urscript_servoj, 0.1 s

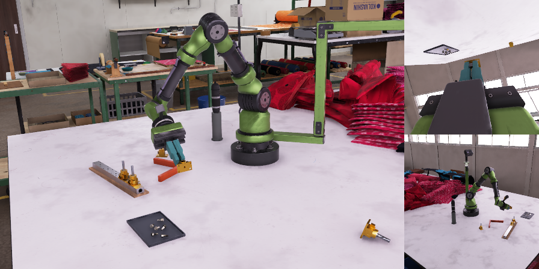R joints 19 33 -35 123 51 98 3, 356 -127 108, 61 61 -51, -68 73 8, 7. Camera 1450 399 540, -89 -36 -29, -37 93 -4
servoj([0.3390, 0.5737, -0.6078, 2.1488, 0.8849, 1.7034, 0.0565])
rq_move(236)

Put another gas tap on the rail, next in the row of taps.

servoj([0.2163, 0.5019, -0.7607, 1.9805, 0.6986, 1.6732, 0.5399])
rq_move(254)
